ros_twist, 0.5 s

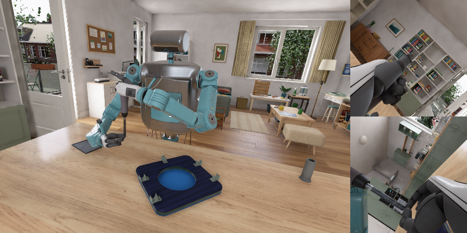R 496 -50 159, -33 91 25, 94 34 1, 0, tips 18 39 106, 19 52 108, 7 44 67. L 447 -93 389, -74 -67 7, -68 73 -6, 0, tips 65 -95 80, 22 -33 64, 5 -30 62. Base. Camera 1108 356 497, -91 -27 -30, -31 95 7

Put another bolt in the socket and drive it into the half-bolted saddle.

right_twist: {linear: {x: 0.000, y: 0.000, z: 0.000}, angular: {x: 0.00, y: 0.00, z: 0.00}}
right_gripper: {position: 0.001}
right_thumb: {thumb_x: 0.000, thumb_y: 0.000, thumb_z: 0.000}
right_index: {index_x: 0.000, index_y: 0.000, index_z: 0.000}
right_middle: {middle_x: 0.000, middle_y: 0.000, middle_z: 0.000}
left_twist: {linear: {x: 0.000, y: 0.001, z: 0.001}, angular: {x: 0.00, y: 0.00, z: 0.01}}
left_gripper: {position: 0.000}
left_thumb: {thumb_x: 0.000, thumb_y: 0.000, thumb_z: 0.000}
left_index: {index_x: 0.000, index_y: 0.000, index_z: 0.000}
left_middle: {middle_x: 0.000, middle_y: 0.000, middle_z: 0.000}
cmd_vel: {linear: {x: 0.000, y: 0.000}, angular: {z: 0.000}}
